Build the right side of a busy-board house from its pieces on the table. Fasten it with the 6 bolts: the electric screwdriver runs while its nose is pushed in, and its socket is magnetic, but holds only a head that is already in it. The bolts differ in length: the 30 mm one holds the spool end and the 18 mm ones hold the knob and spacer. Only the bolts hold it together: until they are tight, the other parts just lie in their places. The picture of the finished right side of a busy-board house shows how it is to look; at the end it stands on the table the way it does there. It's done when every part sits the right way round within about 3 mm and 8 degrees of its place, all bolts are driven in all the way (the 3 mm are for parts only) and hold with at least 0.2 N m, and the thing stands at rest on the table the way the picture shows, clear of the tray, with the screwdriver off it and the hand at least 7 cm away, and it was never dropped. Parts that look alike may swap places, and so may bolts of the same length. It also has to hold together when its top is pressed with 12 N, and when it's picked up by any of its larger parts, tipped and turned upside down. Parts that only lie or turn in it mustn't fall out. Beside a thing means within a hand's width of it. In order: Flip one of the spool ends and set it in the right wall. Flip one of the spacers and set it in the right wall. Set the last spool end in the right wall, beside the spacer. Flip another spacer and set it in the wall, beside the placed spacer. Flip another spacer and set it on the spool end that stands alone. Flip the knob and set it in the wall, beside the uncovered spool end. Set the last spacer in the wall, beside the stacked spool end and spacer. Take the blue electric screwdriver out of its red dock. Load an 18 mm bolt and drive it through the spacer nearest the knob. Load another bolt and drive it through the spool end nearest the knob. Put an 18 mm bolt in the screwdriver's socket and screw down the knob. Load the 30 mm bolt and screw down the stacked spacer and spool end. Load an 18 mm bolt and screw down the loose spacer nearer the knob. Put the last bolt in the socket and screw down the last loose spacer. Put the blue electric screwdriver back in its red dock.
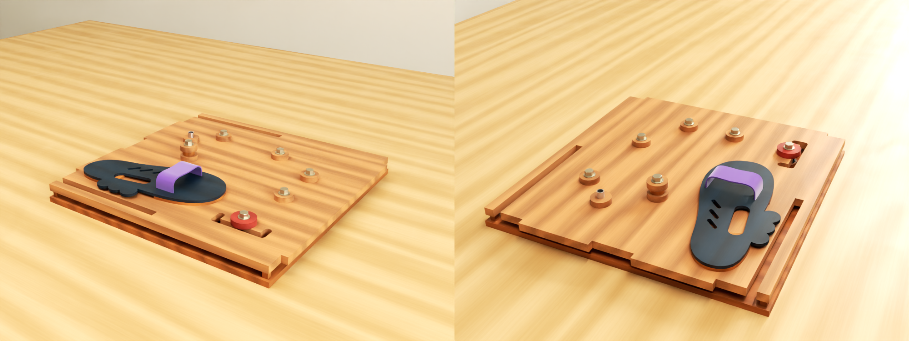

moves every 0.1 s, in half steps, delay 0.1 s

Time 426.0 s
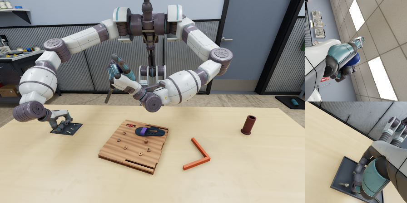C532 R361637402501600506522494597000t524548633i527568635m509554593e348538470 L457531383452428550549525583000t586383598i531457589m507458575e586553435

Rt501501498i501498498m500500497
Rt501503497i501496497m500499496
Rt501503499i501496499m500500496
Rm500500496
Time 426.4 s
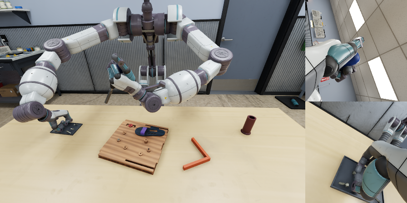C532 R361637402501600506522493597000t524548631i528567634m509554589e348538469 L457531383452428550549525583000t586383598i531457589m507458575e586553435

Rm500500496
R498508502i500497499m500500496
R498504502t500502500m500500496
R498498502i500498500m500500496
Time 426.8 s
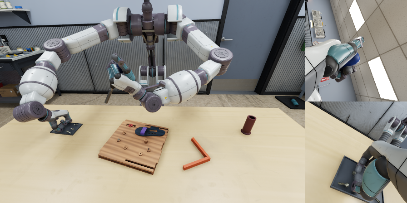C532 R361637402501600506522493597000t524548632i528567634m509554584e348538470 L457531383452428550549525583000t586383598i531457589m507458575e586553435

R498488502m500500496
R498478500m500501497
R500470500
R500470500m500501500
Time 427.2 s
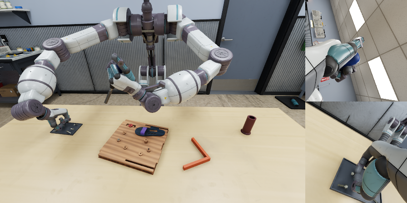C532 R361633403501600506522493597000t524548632i528567635m509555580e347536471 L457531383452428550549525583000t586383598i531457589m507458575e586553435

hold
R500496500
hold
Ri500497499
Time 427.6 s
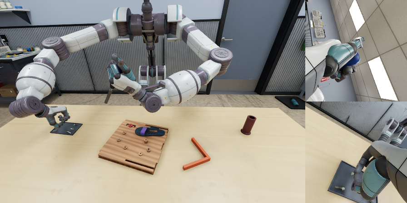C532 R361631402501600507522493597000t524548632i528567635m509555580e346535471 L457531383452428550549525583000t586383598i531457589m507458575e586553435

Rm500500501
hold
Rt501503499
hold
hold
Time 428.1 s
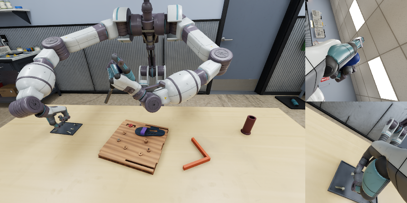C532 R361631402501600507522493597000t524548633i528566635m509555581e346535471 L457531383452428550549525583000t586383598i531457589m507458575e586553435

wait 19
Ri501497498
hold
hold
hold
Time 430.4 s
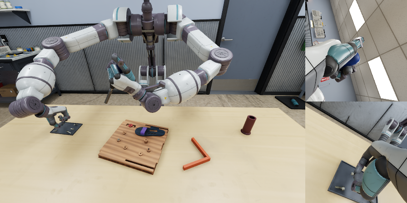C532 R361631403501600507522493597000t525548633i528566635m509555581e346535471 L457531383452428550549525583000t586383598i531457589m507458575e586553435

hold
hold
hold
hold
Rt500502499
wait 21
R500494500t500504499i500496497
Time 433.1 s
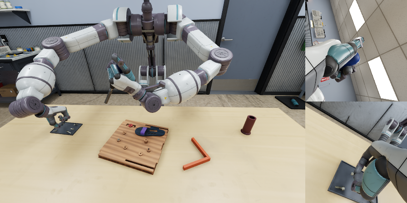C532 R361631403501600507522493597000t524548633i528566635m509555581e346535471 L457531383452428550549525583000t586383598i531457589m507458575e586553435

R500478500i500495497m500500499
R502456500i501495497m500500498
R506436500496494502500e481464513
R514432497490486503500
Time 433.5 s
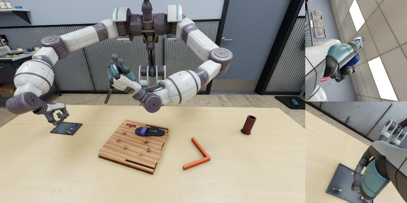C532 R362622402501600505521495598000t524548633i528567635m509555579e343531473 L457531383452428550549525583000t586383598i531457589m507458575e586553435

R524452496484478503500
R532480496480474503500
R534492494480472503500
R531490492480470503500
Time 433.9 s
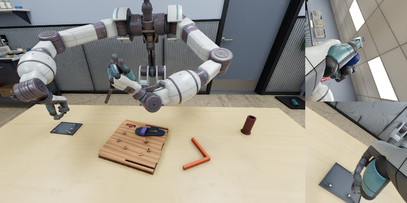C532 R368616400498600491502509600000t524548633i528567635m509555579e339526477 L457531383452428550549525583000t586383598i531457589m507458575e586553435

R531488492480470503500e489482513
R530488494478470504500
R530488494478472504500
R532490494478472504500
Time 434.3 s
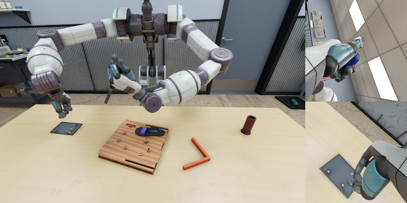C532 R374613398499597475479524595000t524548633i528567635m509555579e337523480 L457531383452428550549525583000t586383598i531457589m507458575e586553435

R530492494478470504500
R530492494480470503500
R529492492480472503500
R529490492478472504500
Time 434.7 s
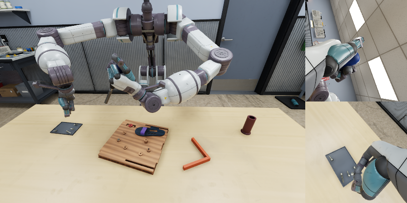C532 R381611395503592460458537583000t524548633i528567635m509555579e335522483 L457531383452428550549525583000t586383598i531457589m507458575e586553435

R530490494478470504500e489490517
R530490494478470504500
R530490494478472504500
R528490494478472504500
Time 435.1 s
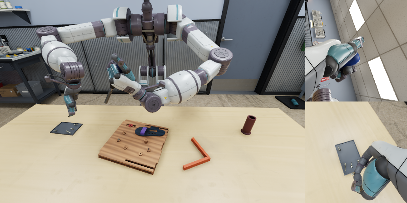C532 R388609393511585448440548565000t524548633i528567635m509555579e333521487 L457531383452428550549525583000t586383598i531457589m507458575e586553435

R527490492478470504500
R529492492478470504500
R529492492478472504500
R527492492478472504500
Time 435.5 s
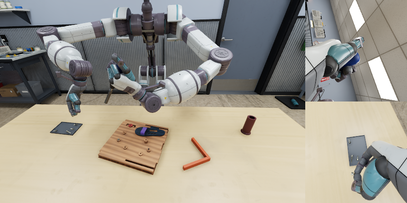C532 R395606391521576438427554542000t524548633i528567635m509555579e331521491 L457531383452428550549525583000t586383598i531457589m507458575e586553435

R526492492478470504500e489492519
R526492492478470504500e491476513
R527490492476470504500e493466509
R526490492478470504500e494464506
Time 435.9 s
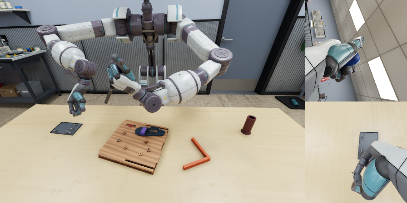C532 R401604389534566433419556515000t524548633i528567635m509555579e329517493 L457531383452428550549525583000t586383598i531457589m507458575e586553435

R525492490478470504500e496470506
R525492490478472502500e496478506
R525492490478472502500e496484506
R525494490478470504500e496492506
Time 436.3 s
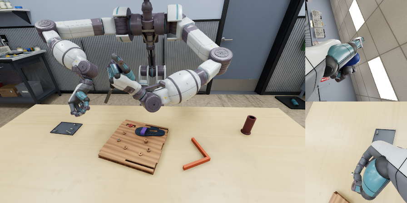C532 R408602386547556432417554487000t524548633i528567635m509555579e328512494 L457531383452428550550525583000t586383598i531457589m507458575e586553435

R525488486478470504500
R525490488478472504500e497500508
R525492488478472504500
R527492486478470504500
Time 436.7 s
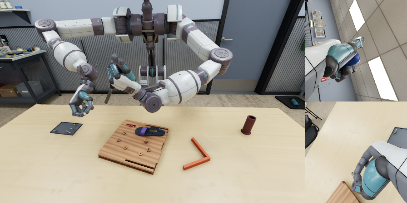C532 R415599384560548436421547461000t524548633i528567635m509555579e328512495 L457530383452428550549525583000t586383598i531457589m507458575e586552435

R525494488478470504500
R525490488478470502500
R527492486478470502500
R527492486478472504500
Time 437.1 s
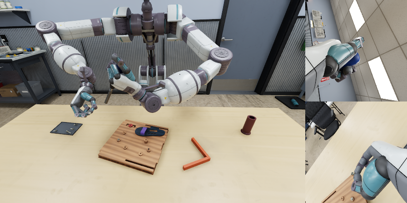C532 R422597381573540444432537437000t524548633i528566635m509555579e327515497 L457531383452428550549525583000t586383598i531457589m507458575e586552435

R525492486476472504500e500520500
R525490486476472502500e502516498
R527490484478470502500
R527486482478470504500
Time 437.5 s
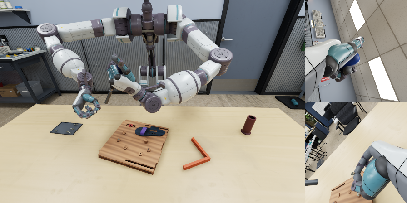C532 R428595379583534455447523418000t524548633i528566635m509555579e328519496 L457530383452428550549525583000t586383598i531457589m507458575e586552435

R527494486478470504500
R527490486478472502500e504552506
R523490486480476501500
R521490486482478501500
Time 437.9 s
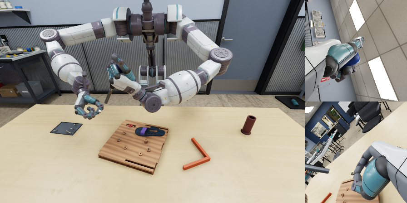C532 R435593377590531469465508407000t524548633i528566635m509555579e329529497 L457531383452428550549525583000t586383598i531457589m507458575e586553435

R523480488486482501500e506544504
R527466490490488501500
R527456490494494498500
R522462496
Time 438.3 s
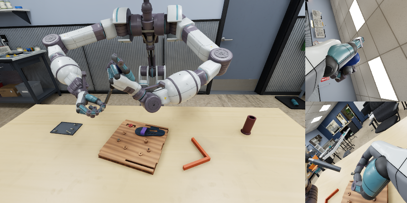C532 R440587375592530476475500403000t524548633i528566635m509555579e330533496 L457531383452428550549525583000t586383598i531457589m507458575e586553435

R514476501
hold
R500498500
hold
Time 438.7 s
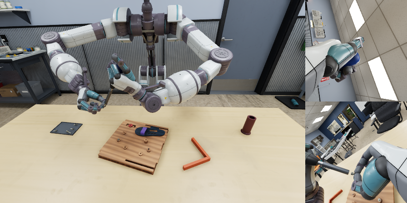C532 R442584375593530476475500403000t524548633i528566635m509555579e330530494 L457531383452428550549525583000t586383598i531457589m507458575e586553435

hold
hold
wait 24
Rt501507497i501492495m500500501
R504496502t502512494i503487492
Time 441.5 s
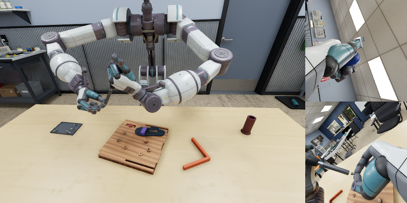C532 R442583375593529476475500403000t524549633i528566635m509555579e330530494 L457531383452428550549525583000t586383598i531457589m507458575e586553435

R506494502t502513493i503486491
R504494500t502514493m500500499
R502496500
R502496500i503485490
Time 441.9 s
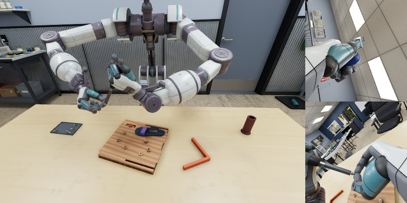C532 R443582375593529476475500403000t524549633i528566635m509555579e330529494 L457531383452428550549525583000t586383598i531457589m507458575e586553435

hold
hold
hold
hold
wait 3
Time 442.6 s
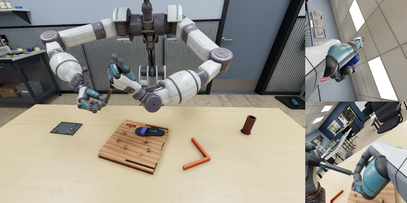C532 R443582375593529476475500403000t524549633i528566635m509555579e330528494 L457531383452428550549525583000t586383598i531457589m507458575e587553435

hold
hold
hold
hold
hold
hold
hold
hold
hold
hold
hold
hold
hold
Rt503513493
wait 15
R502500502
R506500502
hold
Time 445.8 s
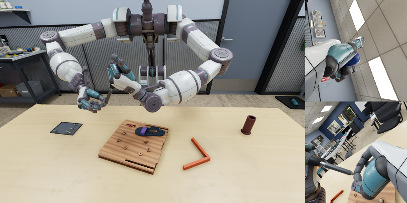C532 R444582375593529476475501403000t524549633i528566635m509555579e330528493 L457531383452428550549525583000t586383598i531457589m508458575e587553435

R504498500
R504498502
hold
R504496500
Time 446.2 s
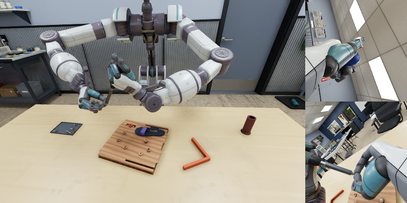C532 R444582375593529476475500403000t524549633i528566635m509555579e330528493 L457531383451428550550524583000t586383598i531457589m508458575e587552435

R504494498
R506492498
R506492498
R508490497
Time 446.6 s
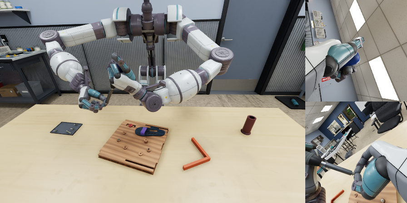C532 R445581375593529476475501403000t524549633i528566635m509555579e331527492 L457530383451429550549525583000t586383598i531457589m508458575e587552435

R510490497
R508492497
R506492498
R506494498
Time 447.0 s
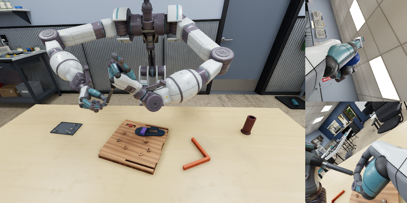C532 R446580374593529476475501403000t524549633i528566635m509555579e331526491 L457531383451429550549525583000t586383598i531457589m508458575e587552435

hold
R502498500
R500498502
R500498502
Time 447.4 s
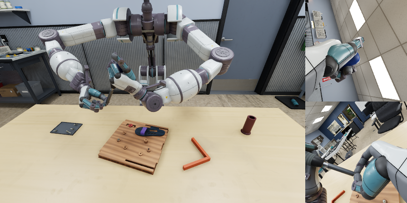C532 R446581374593529476475500403000t524549633i528566635m509555579e331526491 L457531383451429550549525583000t586383598i531457589m508458574e587552435

hold
hold
hold
hold
hold
hold
hold
hold
hold
hold
hold
hold
Rt504514493
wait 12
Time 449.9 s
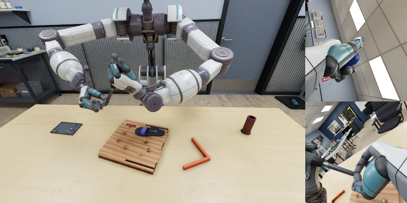C532 R446581374593529476475500403000t524549633i528566635m509555579e331526491 L457531383451429550549525583000t586383598i531457589m508458574e587552435

hold
hold
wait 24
R500498500
R498500500
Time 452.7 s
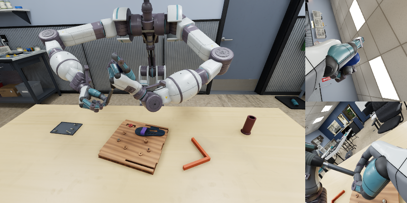C532 R446581374593529476475500403000t524549633i528566635m509555579e331526491 L457531383451429550549525583000t586383598i531457589m508458574e587552435

R496502500
R496502500t505514492 Li500500493
R496504500500500502500t503509495i501490494
Rt500502499i500498499
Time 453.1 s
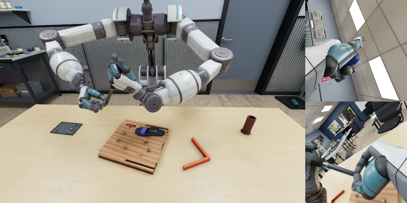C532 R445581374592530476475500403000t525549633i528566635m509555579e331527492 L457531383451428550549525583000t586383598i531457589m508458574e587553435

Rt499500500i501500500
Rt500499500i501501500
Rt500499500i500501500
Rt500498500i500502500
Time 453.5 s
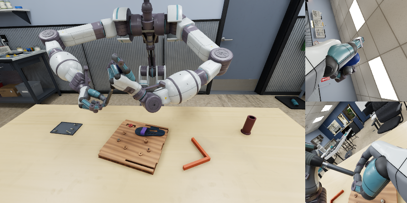C532 R445582374592530476475500403000t524548633i528567636m509555579e331527492 L457531383452428550549525583000t586383598i531457589m508458574e587553435

Rt500496500i500504500
Rt500491500i499508499m500499505
Rt500490500i498510500m500498509
Rt500494500m500498509
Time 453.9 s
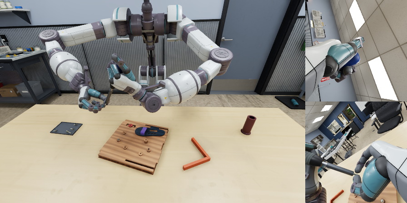C532 R445582374592530476475500403005t524539633i527575635m509554584e331527492 L457531383452428550549525583000t586383598i531457589m508458574e586553435

Rt500498500m500500508
hold
R494500502m500501503
R478500506
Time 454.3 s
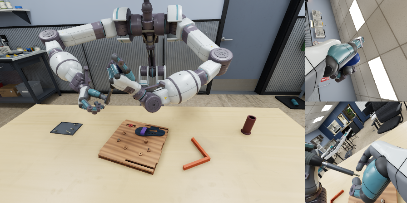C532 R444582374592530476475500403009t524537633i526579636m509554592e331527492 L457531383452428550549525583000t586383598i531457589m508458574e586553435

R462496505500500496500t500504500i500497500m500501501
R451486493503506488500t500502499i500499499
R450480478505512482500t501505498i501495498m500500499 L498502502500498498500
R465472464506514475500t501509496i502491496m500499496 L496518504500496494500
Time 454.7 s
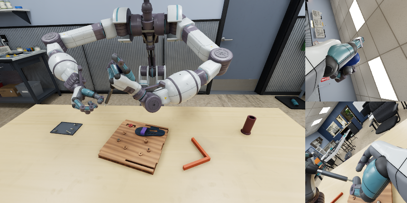C532 R435578372593524473471504404005t524540632i527577635m509555592e328533500 L457531383452428550549524584000t586383598i531457589m508458574e587553435

R479474457508516471500t501514494i502487494 L494540504503492488500
R485470453508518469500t501512495i502489495m500500496 L490564505505488480500
R487470455510520467500t499494504i499506504m500500499e510496477 L487580509506484473500e525514518
R483472457510520469500m500500503 L485586511508482471500
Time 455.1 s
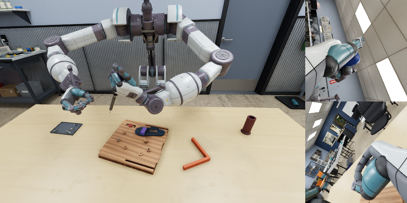C532 R431571362592504462462518409000t525549630i528568632m509554588e330536497 L454544384438434542545515588000t586383598i531457589m508458574e590556438

R481474457508518469500m500500505 L485588511508482471500
R481476457508518469500 L481588513506484470500e520524523
R479478455510520469500 L481584513506484473500
R475480456510520469500 L489570509505490482500
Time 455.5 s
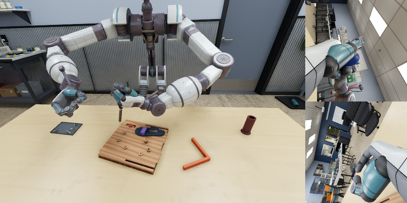C532 R426565352585487449456534417001t524542633i527574635m509554592e332536493 L450564386422446530535502594000t586383598i531457589m507458574e594563444

R475486460510518469500 L496558504501494490500e499516508
R473486462508518471500 L500542500
R471488462508518471500 L498534500
R473490462510518469500 L498520500500500498500
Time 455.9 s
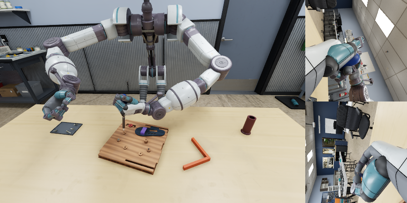C532 R419561343573472438455549425001t524542633i527574635m509554593e335538489 L449575386419449528532500595000t586383598i531457589m507458574e593566445

R471492464510520469500 L498508502
R471494466510520469500 L498502502500500498500
R472496468510518469500
R472500470510518471500 L500498500
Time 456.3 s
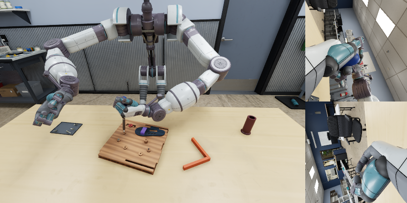C532 R412560335556462427459565435001t524542633i527574635m509554593e337540485 L449576387419449527532499595000t586383598i531457589m507458574e592567445

R474502472510518471500
R476506474512518469500e513496479
R474510476512518469500
R474510478512520471500
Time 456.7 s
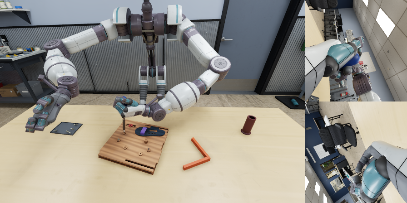C532 R405561328537457417468578446001t524542633i527574635m509554593e340540481 L449576386419449527532499595000t586383598i531457589m507458574e593567445

R476516478512520471500
R474516478512518471500
R475518482512518471500
R479518483512518471500
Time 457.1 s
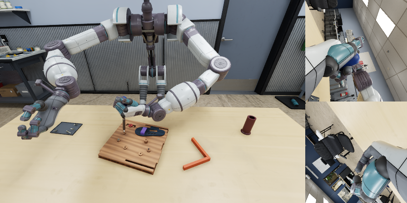C532 R399564323515459410480588457001t524542633i527574635m509554593e343541478 L449576386418449527532499595000t586383598i531457589m507458574e593567445

R481522485512518471500
R481526489512518471500
R485528491512518469500
R487528493514518471500
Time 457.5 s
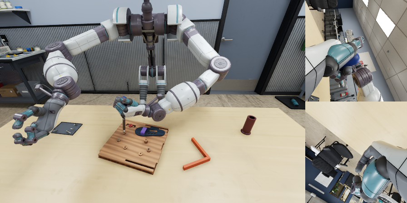C532 R394570321495466406495594466001t524542633i527574635m509554593e346543475 L449576386418449527532499595000t586383598i531457589m507458574e593567445

R489528493514518471500
R490530495514518471500
R492534499514518471500
R494532498514518471500
